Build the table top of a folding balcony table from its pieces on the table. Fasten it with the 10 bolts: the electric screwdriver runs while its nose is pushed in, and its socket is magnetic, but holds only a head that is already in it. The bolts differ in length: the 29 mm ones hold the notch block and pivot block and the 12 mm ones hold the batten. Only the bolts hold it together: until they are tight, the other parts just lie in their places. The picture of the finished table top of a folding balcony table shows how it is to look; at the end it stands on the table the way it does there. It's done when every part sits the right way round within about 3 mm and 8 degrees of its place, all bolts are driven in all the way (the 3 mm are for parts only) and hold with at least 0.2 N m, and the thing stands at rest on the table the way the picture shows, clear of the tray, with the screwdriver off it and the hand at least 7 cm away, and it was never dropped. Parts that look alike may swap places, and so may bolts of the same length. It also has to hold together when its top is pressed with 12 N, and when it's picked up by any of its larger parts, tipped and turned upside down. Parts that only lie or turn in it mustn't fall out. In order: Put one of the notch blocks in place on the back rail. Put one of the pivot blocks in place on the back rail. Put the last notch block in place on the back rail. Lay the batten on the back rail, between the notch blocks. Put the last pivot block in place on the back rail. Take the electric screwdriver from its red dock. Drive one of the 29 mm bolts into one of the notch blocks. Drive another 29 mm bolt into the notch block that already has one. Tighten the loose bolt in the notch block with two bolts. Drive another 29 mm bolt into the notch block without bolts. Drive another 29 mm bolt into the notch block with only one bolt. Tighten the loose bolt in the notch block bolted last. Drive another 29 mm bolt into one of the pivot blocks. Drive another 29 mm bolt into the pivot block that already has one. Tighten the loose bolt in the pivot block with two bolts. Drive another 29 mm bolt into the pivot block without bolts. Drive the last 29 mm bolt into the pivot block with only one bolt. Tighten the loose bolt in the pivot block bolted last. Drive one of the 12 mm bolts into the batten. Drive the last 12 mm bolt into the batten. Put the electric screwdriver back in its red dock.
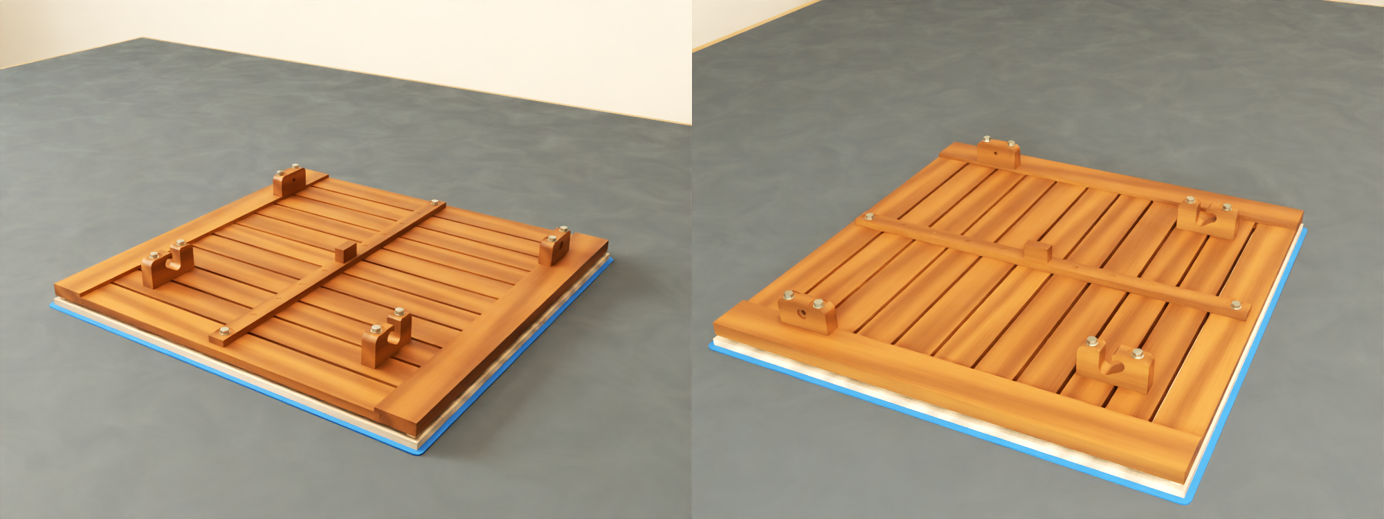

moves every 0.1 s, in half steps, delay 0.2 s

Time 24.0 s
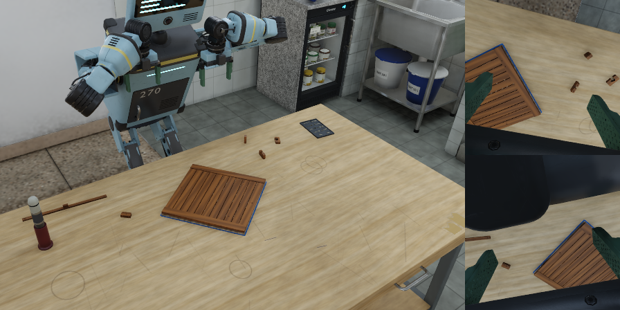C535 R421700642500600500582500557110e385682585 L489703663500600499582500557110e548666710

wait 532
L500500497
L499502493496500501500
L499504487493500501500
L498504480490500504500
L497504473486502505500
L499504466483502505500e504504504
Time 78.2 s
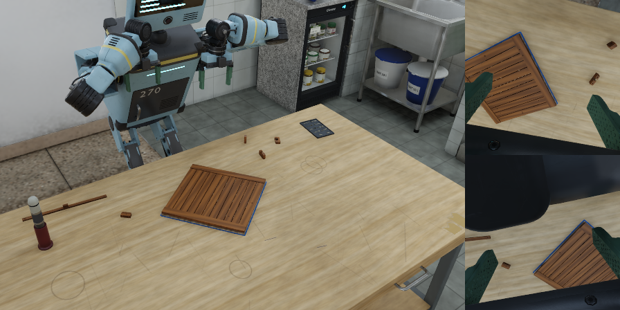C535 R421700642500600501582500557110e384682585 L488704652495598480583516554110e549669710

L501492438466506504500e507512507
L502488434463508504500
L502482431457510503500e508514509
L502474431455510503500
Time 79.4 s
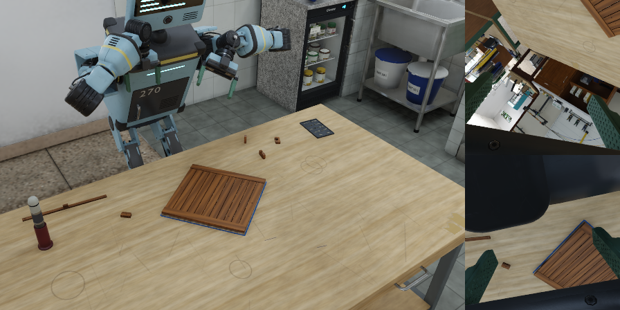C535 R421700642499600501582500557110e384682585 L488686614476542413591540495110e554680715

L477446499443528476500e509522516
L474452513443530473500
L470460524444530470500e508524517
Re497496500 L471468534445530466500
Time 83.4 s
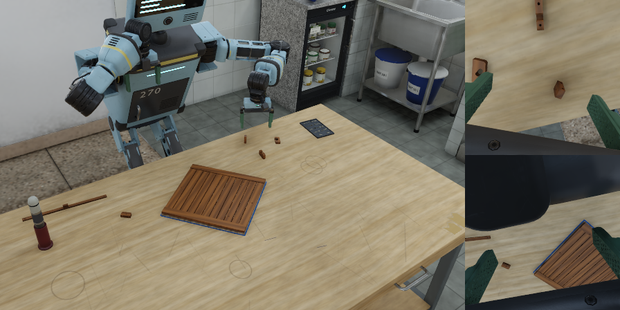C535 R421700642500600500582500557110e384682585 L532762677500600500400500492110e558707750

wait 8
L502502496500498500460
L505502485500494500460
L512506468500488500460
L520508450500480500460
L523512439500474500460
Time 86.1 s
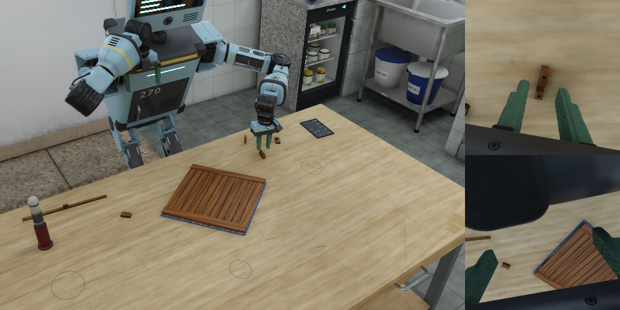C535 R421700642500600500582500557110e384682585 L540777657499600500407500463032e558716732

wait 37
L500506503
L498512504
L497520505
L498528507499500499500
L500532506
L500530503
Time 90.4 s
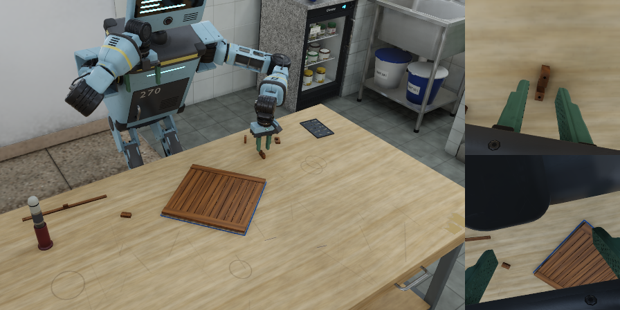C535 R421700642500600500582500557110e384682585 L539780658500600500407500463032e557717733

L500522500e499502496
L499514499
L500506500
hold
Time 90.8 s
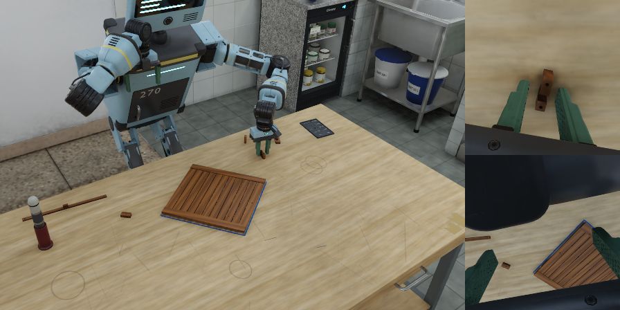C535 R422699642500600500582500557110e384682585 L539786659500600500407500463032e557718733

hold
L500500500500500500468
hold
hold
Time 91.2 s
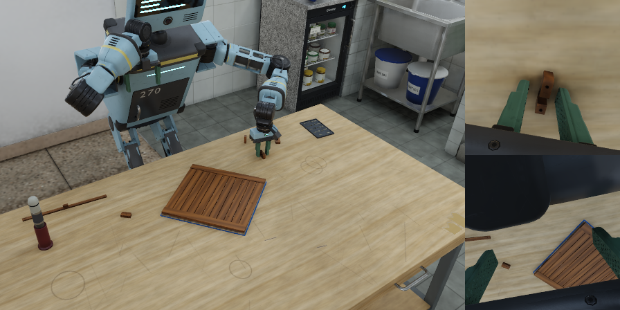C535 R421700642500600500582500557110e384682585 L540786659500600500407500463031e557718733

hold
hold
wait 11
L499494499
L499484496
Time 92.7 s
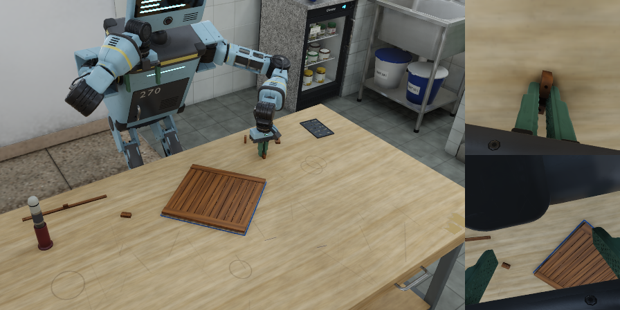C535 R421700642500600500582500557110e384682585 L540786659500600500407500463010e557718733

L498470491
L496452487500498500500
L490444474500492500500
L483446457501482499500
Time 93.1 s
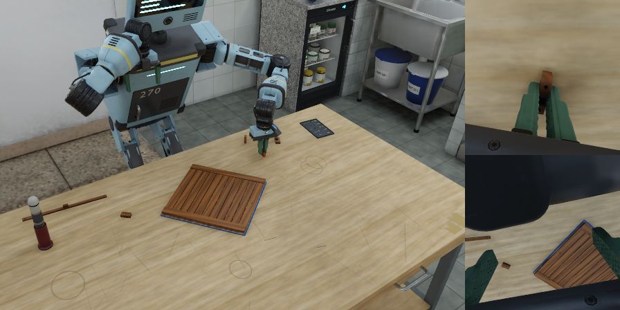C535 R422700642500600500582500557110e384682585 L539780657500600500407500462010e557716732

L477460435501470499500
L472478418500462500500
L470492406500456500500
L469494402500454500500
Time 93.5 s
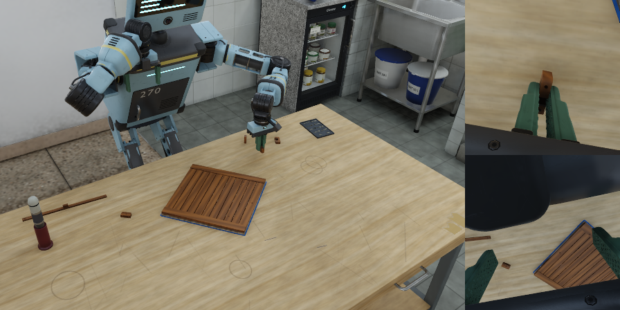C535 R421700642500600500582500557110e384682585 L534771644500600500417500444010e555716718

L468492405500454500500e463496407
L468494408499452499500
L470496409499454499500
L471498411497456500500
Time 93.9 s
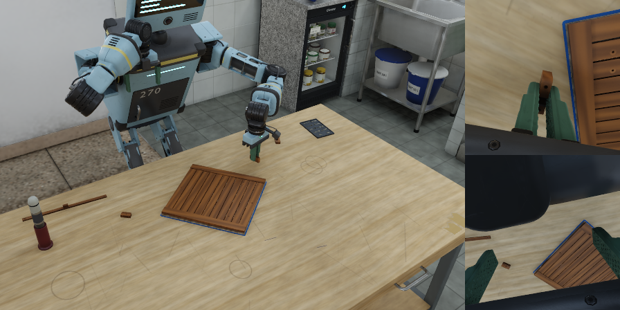C535 R421700642500600500582500557110e384681585 L527770621500600501445501416010e547716697

L476504422497462500500
L483516442499472499500
L492526464499482499500
L500534482
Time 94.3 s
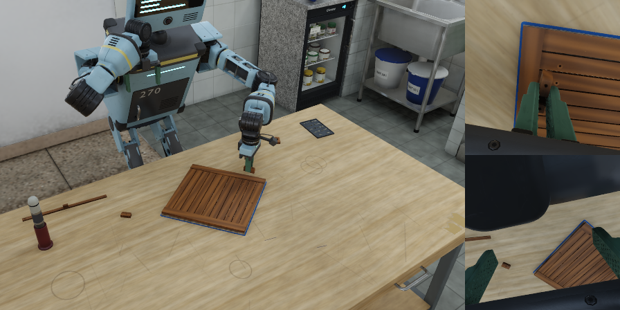C535 R421700642500600500582500557110e384682585 L522771607500600500466500406010e536716682

L503534495500498500500
L500528500
L500516500
hold
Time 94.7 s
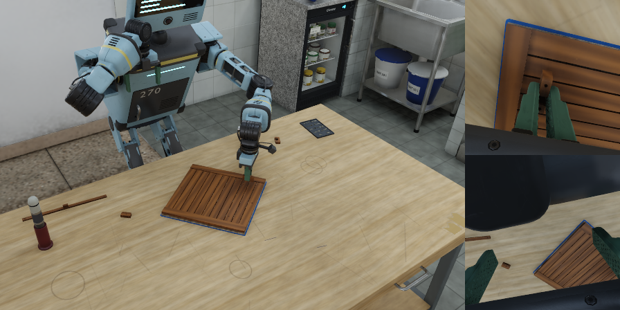C535 R422700642500600500582500557110e384682585 L522778605500600501470501405010e533719680

hold
hold
hold
hold
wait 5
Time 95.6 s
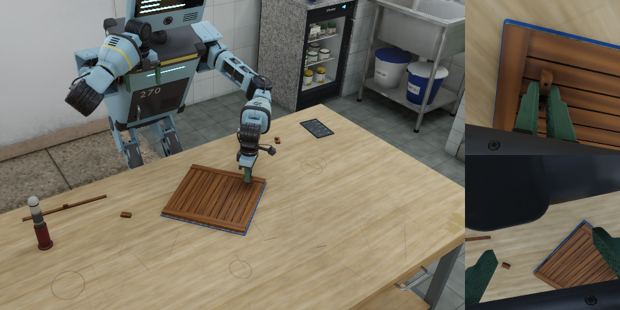C535 R421700642500600500582500557110e384682585 L522778604500600500470500405010e533719680

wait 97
L497502500
L496504498
L497506497
L497506497
L499506499
L497506500
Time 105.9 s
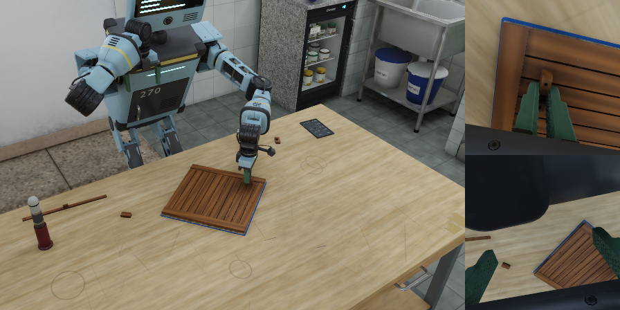C535 R421700642500600500582500557110e384682585 L521779604500600500470500405010e533720680

hold
L500504500
L501504499
L500506500
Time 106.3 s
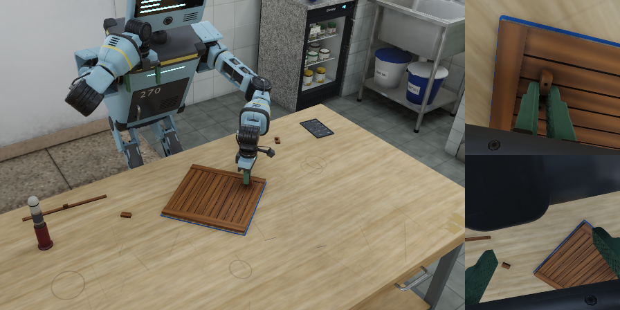C535 R421700642500600500582500557110e384682585 L521780604500600500470500405010e532720680

L499504499
L499504499
L500506500
L500500500
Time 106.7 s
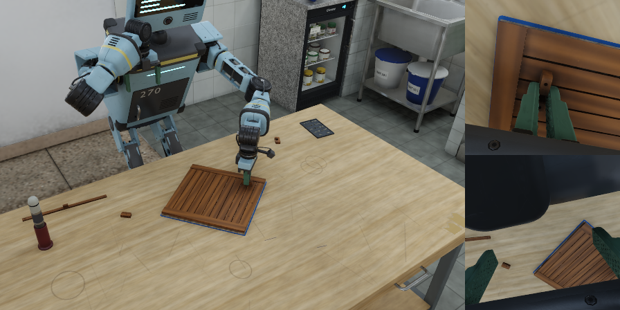C535 R421700642500600500582500557110e384682585 L521781604500600500470500405010e532720679

hold
hold
hold
hold
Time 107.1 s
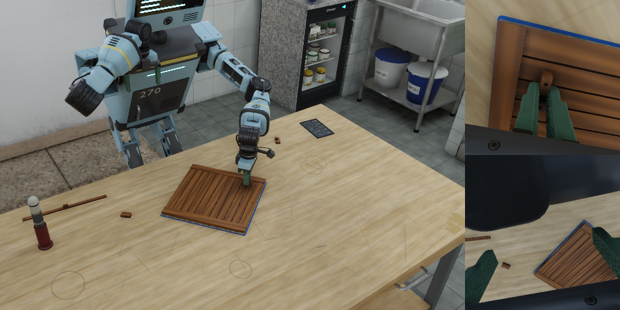C535 R421700642500600500582500557110e384682585 L521781604500600500470500405010e532720679

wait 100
R500500500500500500460 L500500500500500500514
R502504493500502500460e487498498 L500500500500500500512
R502512482500504500460e468496497
R502526463500508500464e439500495 L500496500
R502540442500514500500e415504495 L499494501e506504500
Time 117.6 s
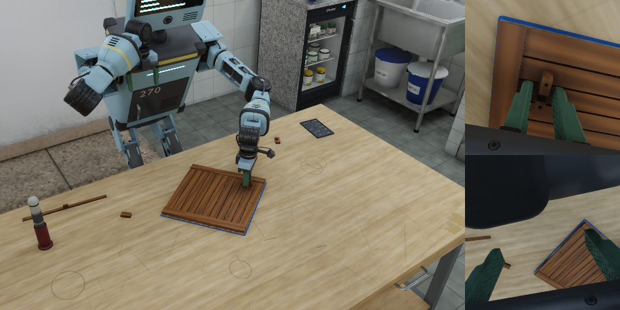C535 R422701640499600500583500556079e381681585 L521781604500600500470500405022e532720679

R500546428500518500500e404502500 L500480500
R497552422499520499500e403498506 L502464496499500501500
R492564422500520500500e407506510 L500470503
R487568423499520499500e420514513 L501458499
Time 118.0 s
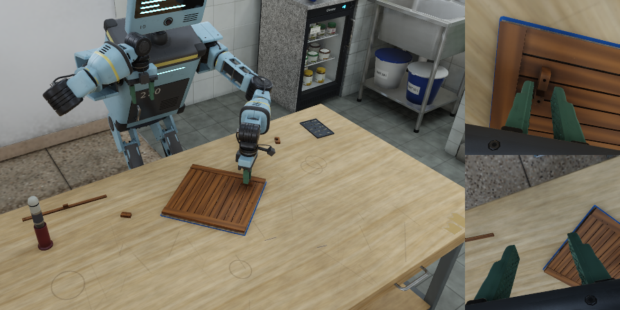C535 R422711626499600501589500545057e362682585 L521778604499600501470500405022e533719680

R481572425499522499500 L500472506
R480564427499522499500 L500468500
R480566424500522500500 L498490504
R484564423500522500500
